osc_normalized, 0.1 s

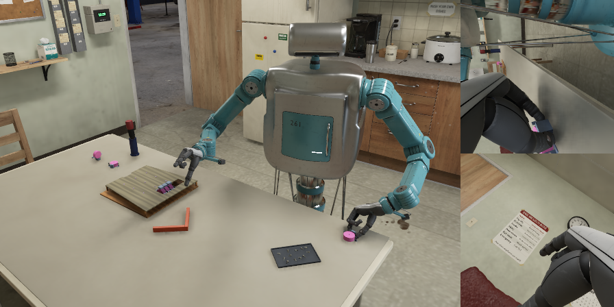R 537 -330 256, 88 0 -48, 48 0 88, 72, tips 15 -13 123, 15 105 124, 6 44 74. L 306 238 14, 63 -32 -71, 46 89 0, 9, tips 15 -29 125, 15 -63 126, 6 -43 74. Base. Camera 1551 341 899, -82 -39 -43, -42 91 -3

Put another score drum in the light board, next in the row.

[0.000, 0.000, 0.000, 0.000, 0.000, 0.000, -0.51, 0.000, 0.000, 0.000, 0.000, 0.000, 0.000, 0.000, 0.000, 0.000, 0.000, 0.000, 0.000, 0.000, 0.000, 0.000, 0.96, 0.000, 0.000, 0.000, 0.000, 0.008, -0.001, 0.000, 0.000, 0.000, 0.000, 0.000, 0.000]
